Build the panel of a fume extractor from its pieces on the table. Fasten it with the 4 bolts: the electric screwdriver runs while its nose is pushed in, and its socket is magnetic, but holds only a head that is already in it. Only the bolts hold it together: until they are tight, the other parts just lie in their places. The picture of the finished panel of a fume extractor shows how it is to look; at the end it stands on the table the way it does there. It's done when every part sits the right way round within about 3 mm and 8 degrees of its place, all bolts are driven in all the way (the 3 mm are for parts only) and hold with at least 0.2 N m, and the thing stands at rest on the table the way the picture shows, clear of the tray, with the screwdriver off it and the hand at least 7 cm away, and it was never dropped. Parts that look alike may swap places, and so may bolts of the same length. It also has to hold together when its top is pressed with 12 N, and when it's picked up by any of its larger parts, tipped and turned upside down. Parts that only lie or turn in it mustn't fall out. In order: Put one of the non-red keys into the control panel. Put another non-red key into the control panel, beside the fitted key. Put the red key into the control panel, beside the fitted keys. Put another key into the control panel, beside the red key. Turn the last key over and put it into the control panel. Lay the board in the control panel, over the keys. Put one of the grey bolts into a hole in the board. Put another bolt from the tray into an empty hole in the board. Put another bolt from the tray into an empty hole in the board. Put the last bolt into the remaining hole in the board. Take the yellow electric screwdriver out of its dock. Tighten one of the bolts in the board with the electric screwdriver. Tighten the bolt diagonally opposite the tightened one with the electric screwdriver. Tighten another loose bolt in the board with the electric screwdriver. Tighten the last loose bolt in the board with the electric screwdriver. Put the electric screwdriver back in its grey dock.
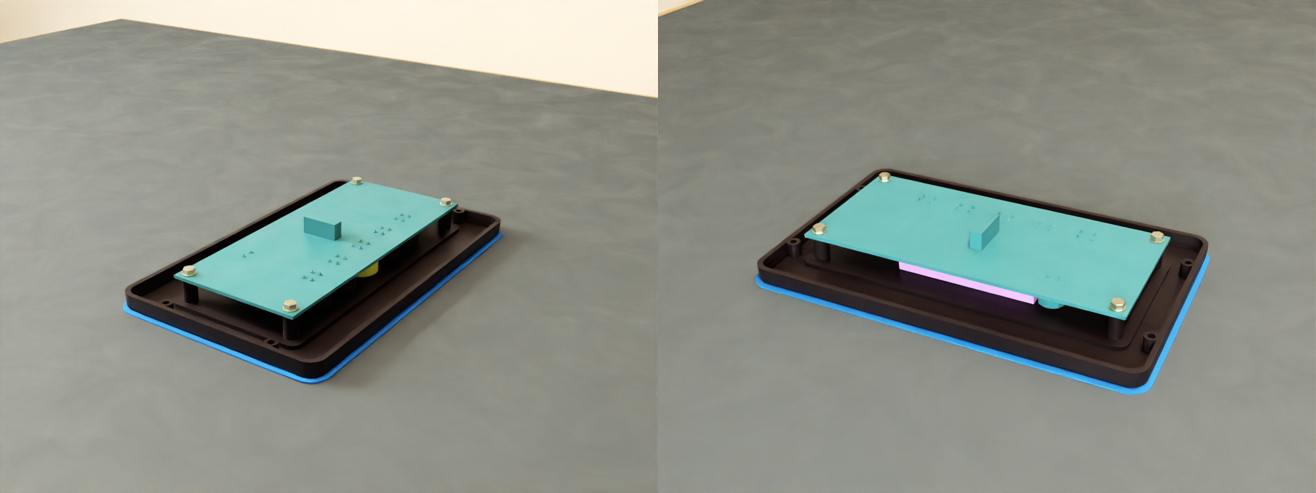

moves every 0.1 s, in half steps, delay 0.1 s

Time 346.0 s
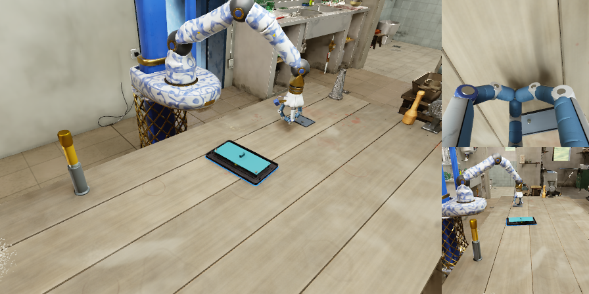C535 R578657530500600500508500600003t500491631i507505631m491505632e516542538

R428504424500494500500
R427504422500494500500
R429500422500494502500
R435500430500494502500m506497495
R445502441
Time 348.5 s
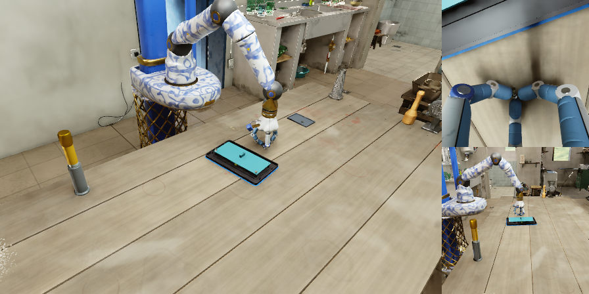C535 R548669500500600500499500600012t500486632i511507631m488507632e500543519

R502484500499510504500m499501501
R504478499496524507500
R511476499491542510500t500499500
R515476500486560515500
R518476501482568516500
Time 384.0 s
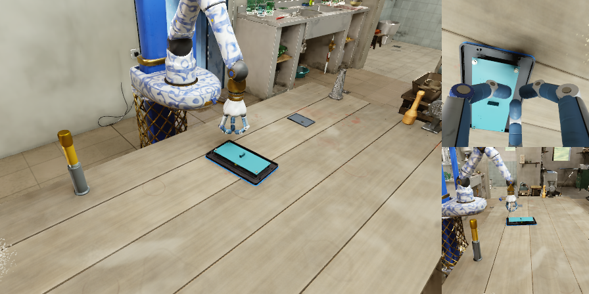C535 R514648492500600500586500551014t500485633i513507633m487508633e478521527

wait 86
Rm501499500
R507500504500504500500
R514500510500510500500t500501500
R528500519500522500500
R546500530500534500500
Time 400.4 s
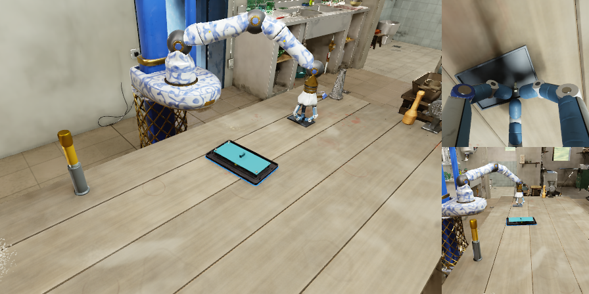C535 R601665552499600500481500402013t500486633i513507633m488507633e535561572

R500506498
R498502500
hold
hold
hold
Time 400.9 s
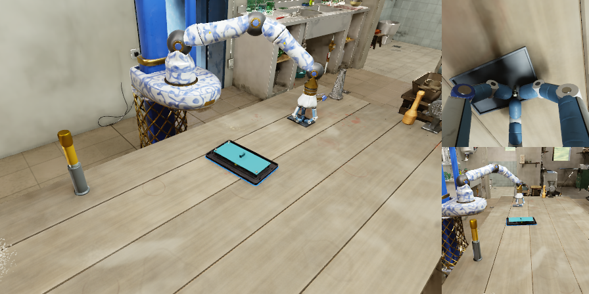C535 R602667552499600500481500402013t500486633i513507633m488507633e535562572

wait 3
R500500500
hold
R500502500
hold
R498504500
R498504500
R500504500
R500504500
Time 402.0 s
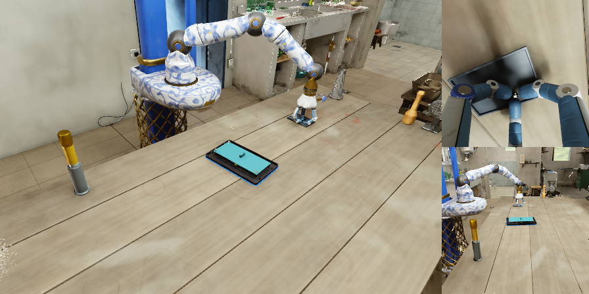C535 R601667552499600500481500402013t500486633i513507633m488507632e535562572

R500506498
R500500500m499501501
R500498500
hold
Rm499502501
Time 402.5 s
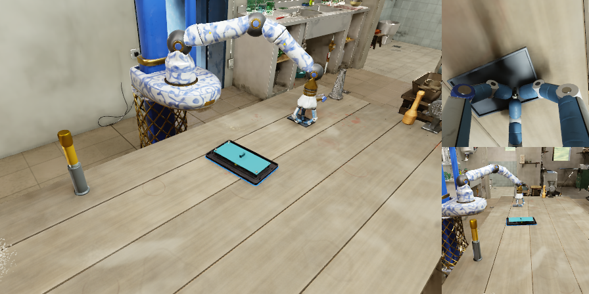C535 R601668552499600500481500402012t500486633i513507633m488507632e535563572

hold
Rm498502502
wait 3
Rt500502500i498499500m500500501
R500500500500500498500t500501499i498499499m501499499
Rt500502499i497498498m503498498
R502502500t500502499i497498498
R500502502i498499499
R500502502
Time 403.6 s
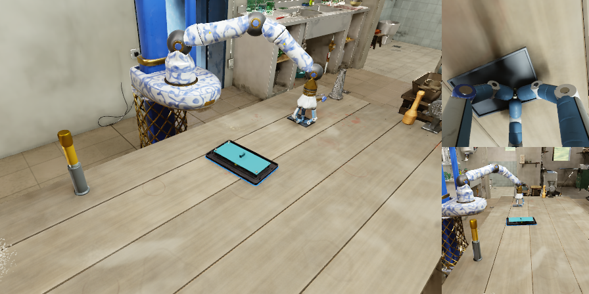C535 R602668552500600500481500402007t500488632i510506631m490506631e535563572

Rm501499500
R500502500
R500504500
Rt500501500i499499500
hold
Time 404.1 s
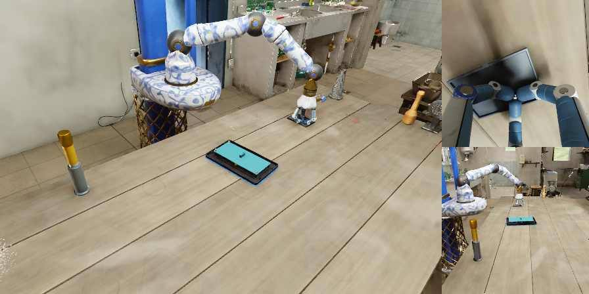C535 R602668552500600500481500402005t500489632i509505631m491505631e535563572

hold
hold
hold
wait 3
Rt500502498i497499498m503499499
Rt500504497i494498496m505497497
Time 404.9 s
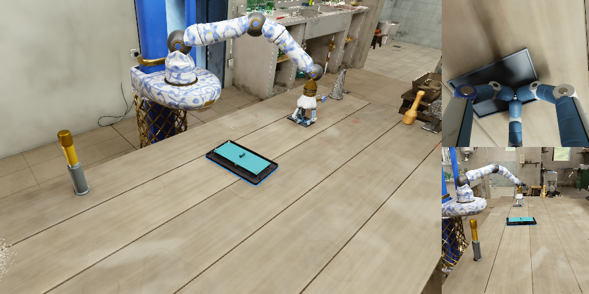C535 R602668552500600500481500402005t500489632i509505631m491505630e535563572

hold
Rt500503499i495498497
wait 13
R500502498m505498498
R500498498
R500490500i496498498
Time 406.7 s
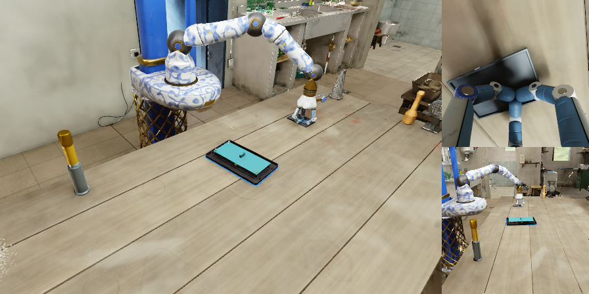C535 R602668552500600500481500402003t500490631i508505631m492505630e535563572

R498480500
R497468497i496498497
R493458494500498500500m504497497
R482458483502496500500
R467468469502494500500
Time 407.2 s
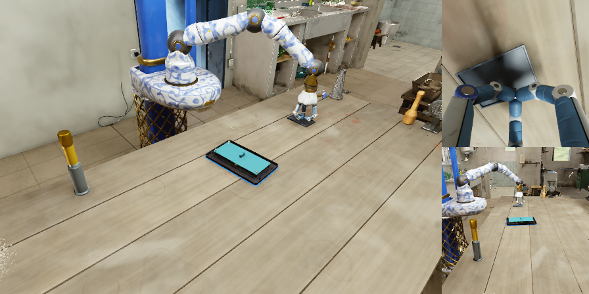C535 R601663552500600500481500402003t500490631i508505631m492505631e534558572

R452480453500492500500
R437490441500488500500
R430498433500486502500t500502499
R427504428500486502500
R427504428500486500500
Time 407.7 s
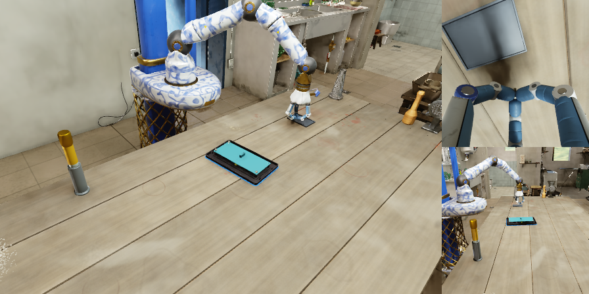C535 R587657538501600501490501400003t500490631i508505631m492504631e528546565

R426502426500486500500
R423502421500486502500
R423500421500486502500
R423500423500486502500m505498496
R422500427500486502500
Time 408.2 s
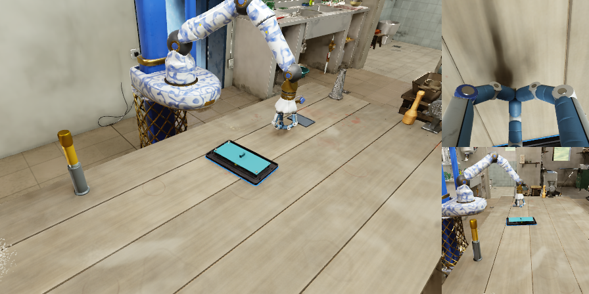C535 R569658520501600501502501400003t500490631i508505631m492504631e520538552

R430502435500488500500
R437502441500490500500
R457508458500494502500
R482514483500496502500
R492528492
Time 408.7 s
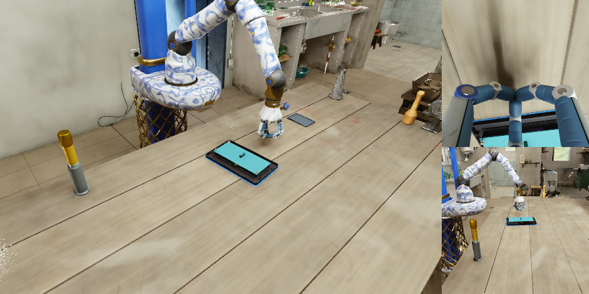C535 R550659502500600501514501401003t500490631i508505631m492505631e512535540

R492540492
R492538492500498500500
R495528495
R497516497
R498510500
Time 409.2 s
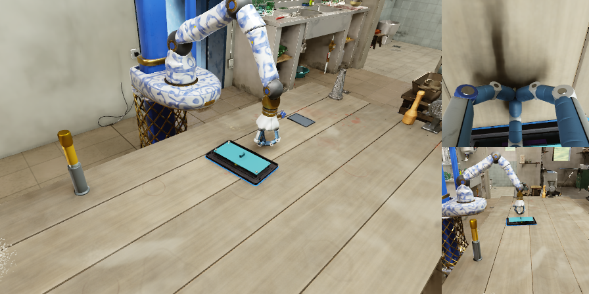C535 R548667500500600501516501401003t500490631i508505631m492505631e514541536

R500504500
Ri497498498m504498497
Rt500501500i498499499m502499499
Rt500499500i501500500m499500500
Ri501501500m499501500
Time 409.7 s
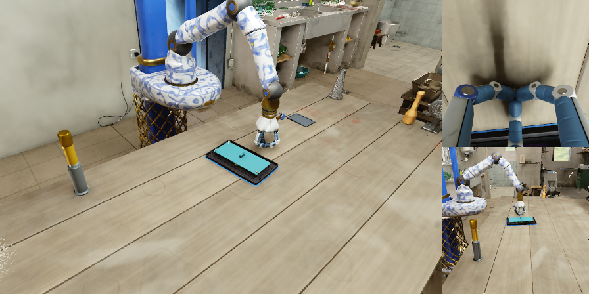C535 R548669499500600501516501401003t500490632i508505631m492505631e514541535

Rt500498500i502501500m498501500
Rt500497500i502502500m498501500
Rt500497500i502502500m498501500
Ri503501500m498501500
Rt500498501i502501501m498501501
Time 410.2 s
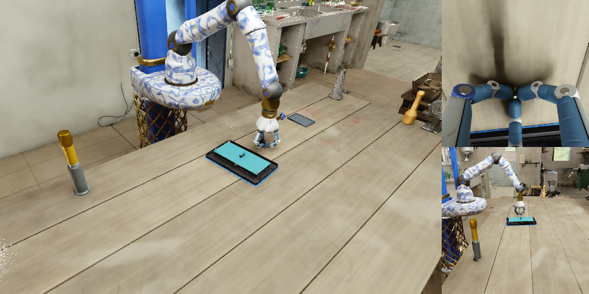C535 R548669500500600501516501401008t500487632i510506631m490506631e514541535

R500496500i502501501m498501501
R500490500500502498500
R496484499503512497500m499501501
R494480499506526493500
R490478498511544490500
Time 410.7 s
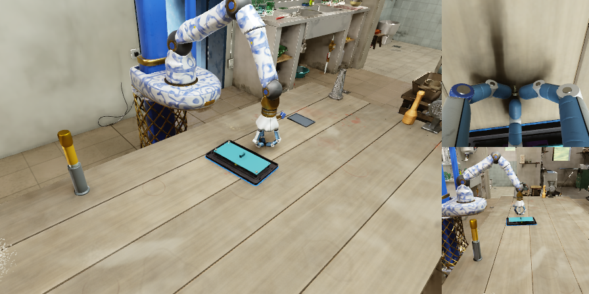C535 R548667499501600502512501401014t500485633i513508632m487507632e513540535

R484476496517560488500
R482478498522568487500
R482476498526574488500
R484476500527572490500
R484476500529568493500
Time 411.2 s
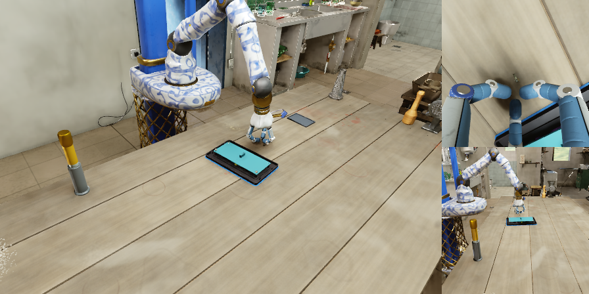C535 R545661499515598513460518410014t500485633i513508632m487508632e504535530

R485482500524554494500
R490488499519538497500
R494494500511520499500
hold
hold
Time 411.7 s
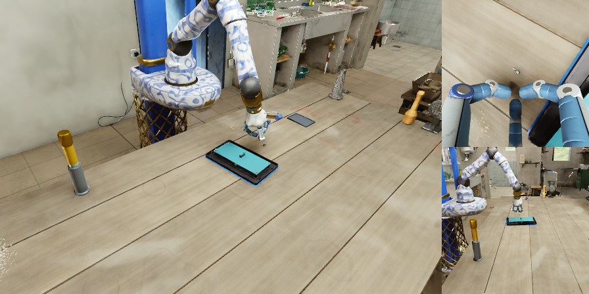C535 R542656500527594522428534440014t500485633i513508632m487508632e498532527

hold
R500500500500500500500
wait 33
R502502500
R508506500
R515516500
R521524499
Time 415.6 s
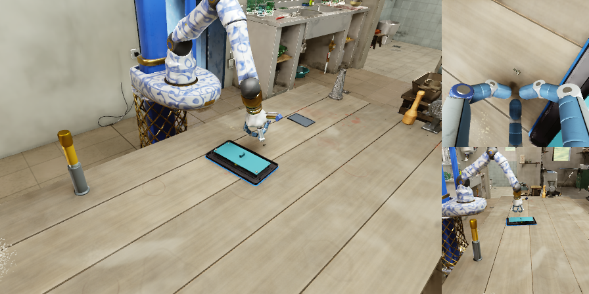C535 R543657500527594522427535441014t500485633i513508632m487508632e499533526

R523530500
R523530500
R516526502
R508520502
R502514500
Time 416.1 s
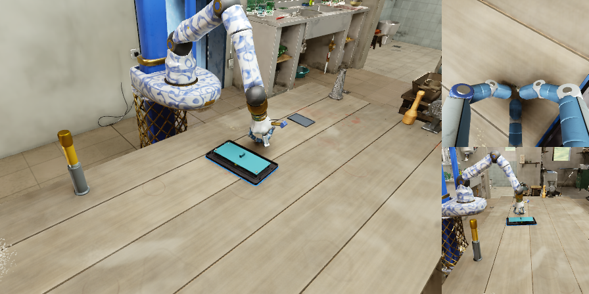C535 R548664500527594522427535441014t500485633i513508632m487508632e503539524

R500508500
hold
hold
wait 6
R500502500
R500502498
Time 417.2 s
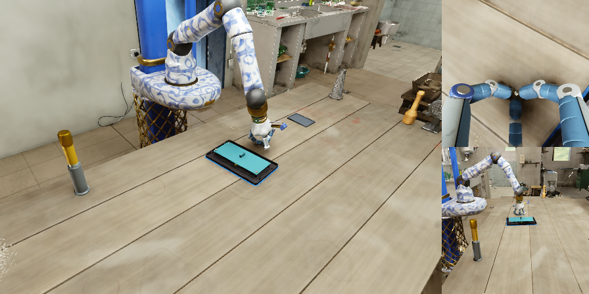C535 R548666500527594522427535441014t500485633i513508632m487508632e503541523

R500502498
R500504500
R500504500
R500506500
R500506500
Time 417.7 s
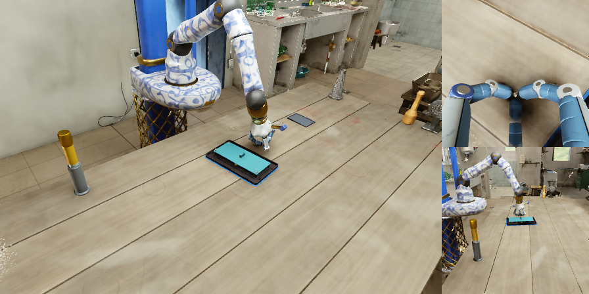C535 R548668500527594522427535441014t500485633i513508632m487508632e504542523

R500504500
R500498500i501500501m499501501
hold
hold
R500500500
hold
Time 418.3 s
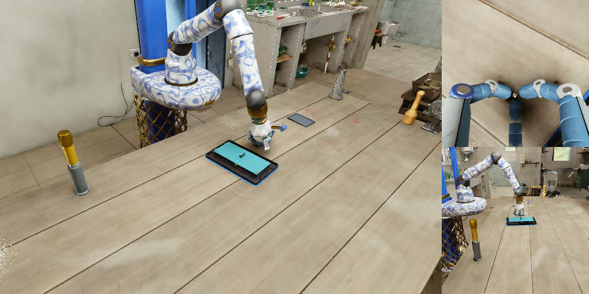C535 R548668500527594522427535441015t500485633i513507633m487508633e504542523

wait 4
Rt500504500i497498500m503498500
Rt500502499i497499499m503498499
Rt500502499i497499498m503498498
Rt500502499i497499498m503499498
R500500500m502499499
hold
